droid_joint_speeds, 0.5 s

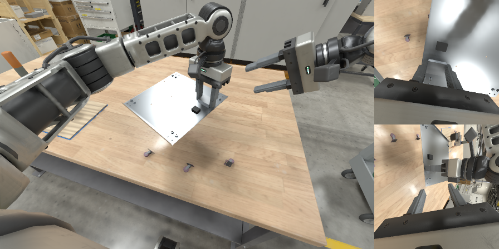R joints 88 44 -81 96 -62 48 -132, 507 -34 294, 19 82 -55, 0 56 83, 56. L joints 84 21 -73 79 81 -103 30, 506 86 202, 1 0 -100, 45 90 0, 43. Torso joints 378. Base. Head 18 46. Camera 117 25 492, 66 21 -72, 30 -95 0

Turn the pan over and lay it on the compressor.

[-0.86, 0.14, 0.17, 0.51, 0.02, -0.91, -0.46, 0.61, -0.02, 0.04, 0.03, 0.02, -0.01, -0.02, 0.34, 0.70, 0.000, 0.000, 0.000, 0.000, 0.00, 0.00]
